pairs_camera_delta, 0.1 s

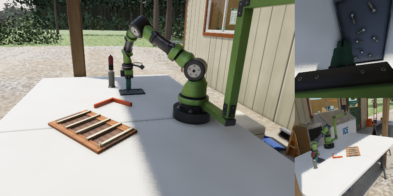R -117 -62 1288, 0 94 33, 24 32 -92, 3. Camera 382, 2 -94 -33

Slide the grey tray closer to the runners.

position x=-15 y=+1 z=-6 rotation rx=-0.5 ry=+0.2 rz=+0.9 grip=-3
